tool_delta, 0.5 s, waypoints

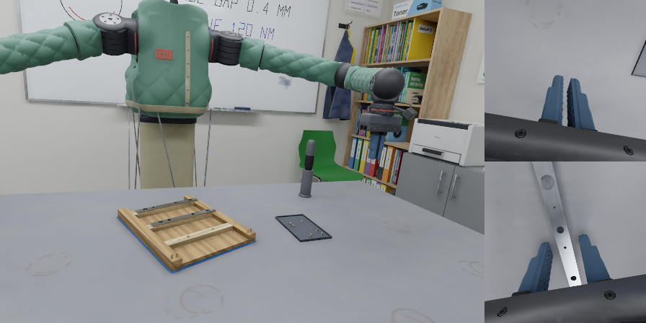R -760 348 424, 0 100 0, -69 0 72, 33. L 410 158 875, 0 100 0, -96 0 -26, 7. Camera 362, 2 23 97, 100 -7 0

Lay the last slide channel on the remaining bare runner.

R500500502 L500500500500500500501
